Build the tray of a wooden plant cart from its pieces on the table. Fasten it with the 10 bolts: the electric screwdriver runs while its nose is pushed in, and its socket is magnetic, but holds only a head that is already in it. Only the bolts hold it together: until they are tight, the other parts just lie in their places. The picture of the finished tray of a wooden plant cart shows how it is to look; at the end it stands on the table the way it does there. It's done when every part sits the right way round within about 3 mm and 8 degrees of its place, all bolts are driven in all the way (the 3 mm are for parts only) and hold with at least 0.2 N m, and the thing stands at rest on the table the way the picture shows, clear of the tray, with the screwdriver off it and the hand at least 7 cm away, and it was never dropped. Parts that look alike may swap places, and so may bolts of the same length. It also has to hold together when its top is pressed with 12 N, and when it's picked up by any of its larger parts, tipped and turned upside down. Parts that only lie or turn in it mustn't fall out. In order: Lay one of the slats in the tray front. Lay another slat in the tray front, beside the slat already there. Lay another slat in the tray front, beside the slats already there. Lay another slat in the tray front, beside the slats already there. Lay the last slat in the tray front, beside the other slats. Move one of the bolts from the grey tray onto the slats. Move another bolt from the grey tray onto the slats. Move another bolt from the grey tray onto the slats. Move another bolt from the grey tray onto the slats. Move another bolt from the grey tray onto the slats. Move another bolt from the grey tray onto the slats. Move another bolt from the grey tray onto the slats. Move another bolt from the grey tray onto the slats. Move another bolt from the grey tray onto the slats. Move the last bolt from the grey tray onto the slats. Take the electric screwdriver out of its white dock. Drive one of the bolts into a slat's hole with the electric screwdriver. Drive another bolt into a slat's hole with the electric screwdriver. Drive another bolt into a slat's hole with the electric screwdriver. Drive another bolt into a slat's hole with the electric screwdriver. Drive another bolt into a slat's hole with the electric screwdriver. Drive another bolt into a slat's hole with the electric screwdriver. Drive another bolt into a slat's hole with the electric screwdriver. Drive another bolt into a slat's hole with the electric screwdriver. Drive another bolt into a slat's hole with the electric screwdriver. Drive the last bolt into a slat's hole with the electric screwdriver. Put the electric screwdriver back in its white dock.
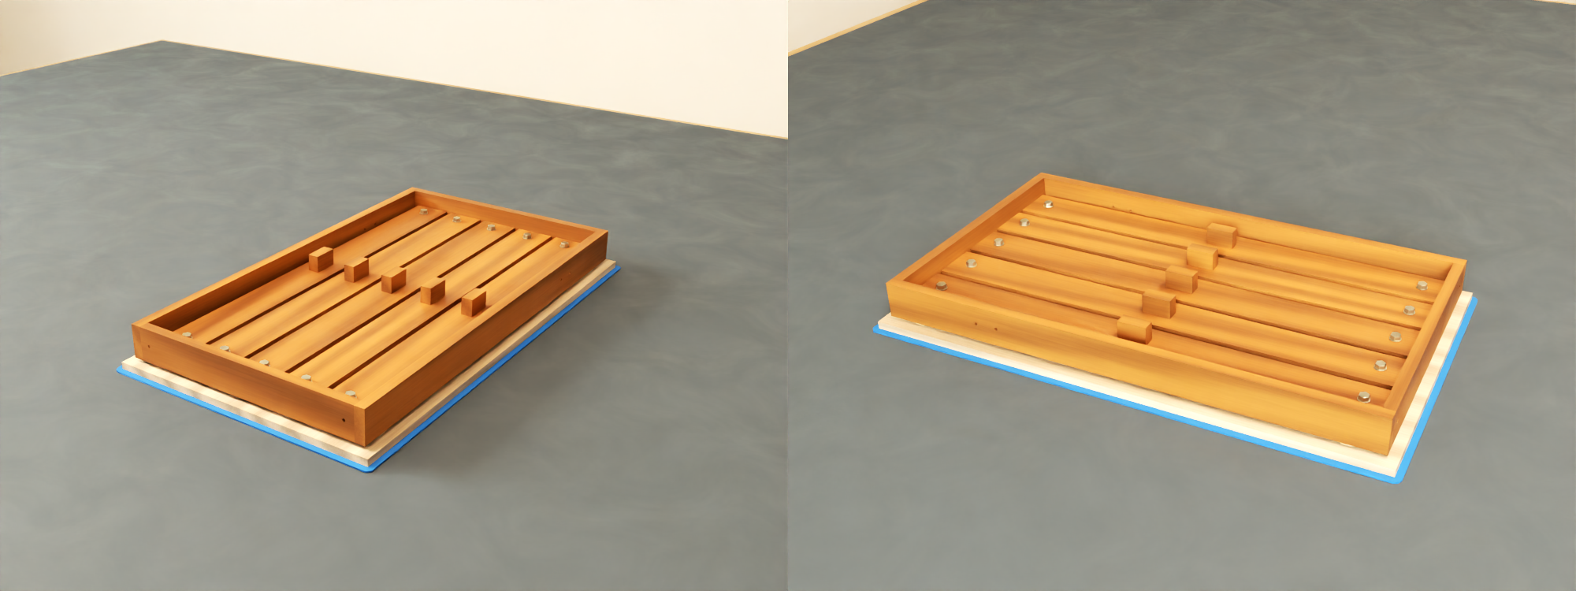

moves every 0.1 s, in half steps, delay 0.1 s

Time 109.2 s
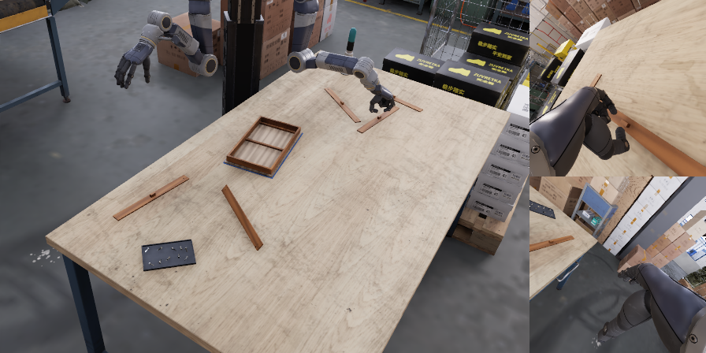C538 R399723655487597479451476416096t515488623i521606624m504606625r487607622l472604602e451736728 L638771708500600501403500477015t518474606i517432608m506456574r490460566l478461559e552737750

L501498502498538501500
L501498502500538500500
L499498503500538500500
L498498501500538500500
L500498500499538498500
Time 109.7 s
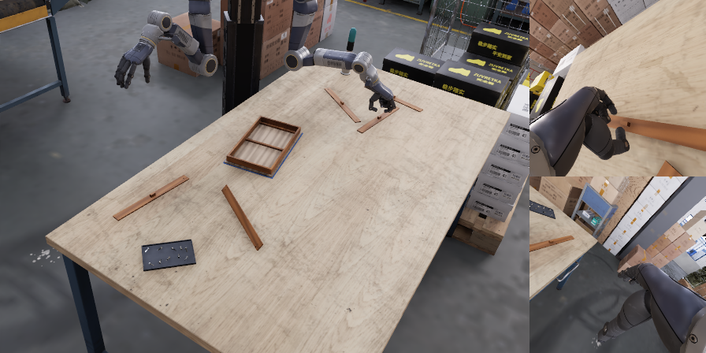C538 R399723655487597479451476416096t515488623i521606624m504606625r487607622l472604602e451736728 L638771708500600501401500513015t518474606i517432608m506456574r490460566l478461559e549737754

L501500502499538498500
L499498503500540500500
L498498501500540500500
L500498500498538501500
L500500500498538501500
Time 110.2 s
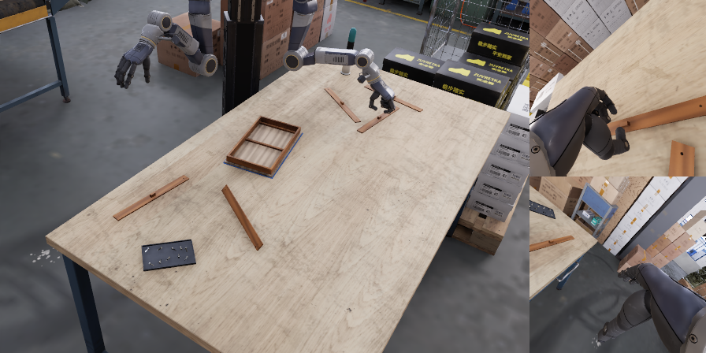C538 R399723656487597479451476416096t515488623i521606624m504606625r487607622l472604602e451736728 L638770708501600501413501549015t518474606i517432608m506456574r490460566l478461559e548737754

L500498500500538500500
L500498500500540500500
L499498503500540500500
L499498503500538500500
L499498503500538500500
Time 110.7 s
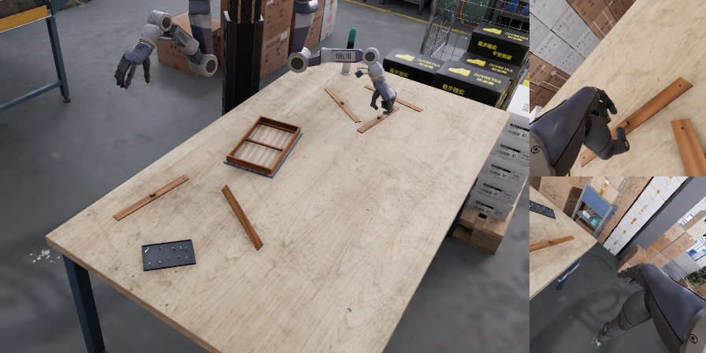C538 R399723655487597479451476416096t515488623i521606624m504606625r487607622l472604602e451736728 L638770708501600500436501577015t518474606i517432608m506456574r490460566l478461559e552737751

L500498500500538500500
L500498500500538500500
L499498503500538500500
L499498503500538500500
L500498500500538500500
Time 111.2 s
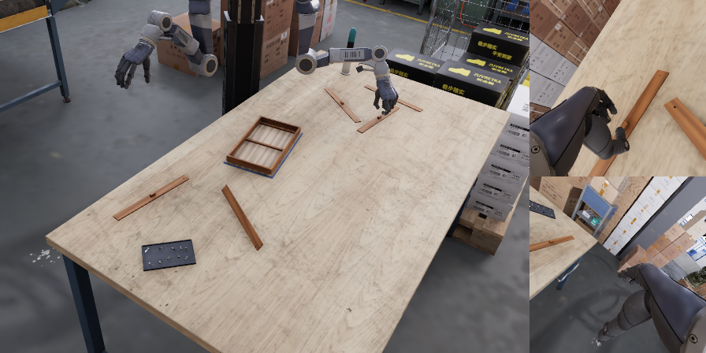C538 R399723655487597479451476416096t515488623i521606624m504606625r487607622l472604602e451736728 L638770708501600500468500595015t518474606i517432608m506456574r490460566l478461559e560736746

L500498500500540500500
L500498500501540502500
L499498503501538502500
L499498503500538500500
L500498500500538500500
